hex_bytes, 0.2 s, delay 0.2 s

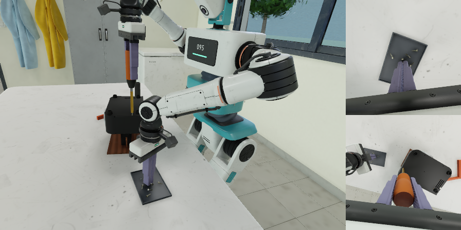R -132 171 699, 0 100 0, -48 0 88, 36. L -51 475 520, -3 100 2, -60 0 -80, 2. Base. Camera 1257, 3 41 91, 100 -6 0

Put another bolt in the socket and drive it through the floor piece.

80E804800800800800FF27827CF6D980A671C4AFFF800800800
